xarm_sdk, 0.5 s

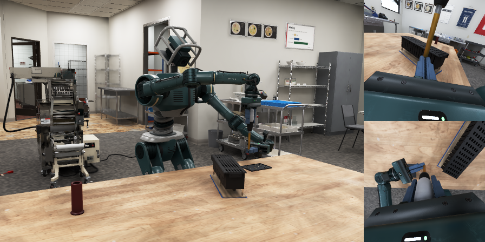R 549 40 279, 0 -1 -100, 0 -100 1, 35. L 549 47 123, 8 -100 1, -100 -8 0, 3. Base. Camera 1454 -1353 502, -70 70 -14, 71 71 2
right.set_servo_cartesian([549.1, 39.5, 279.3, 179.7, -0.1, 0.2])
right.set_gripper_position(268)
left.set_servo_cartesian([548.8, 47.3, 123.1, 7.6, -89.1, 86.9])
left.set_gripper_position(20)
base.move(0.0, 0.0, 0.0)

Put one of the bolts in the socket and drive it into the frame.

right.set_servo_cartesian([548.5, 39.2, 279.8, 179.9, 0.2, 0.2])
right.set_gripper_position(0)
left.set_servo_cartesian([548.8, 47.5, 124.9, 6.2, -88.7, 88.4])
left.set_gripper_position(29)
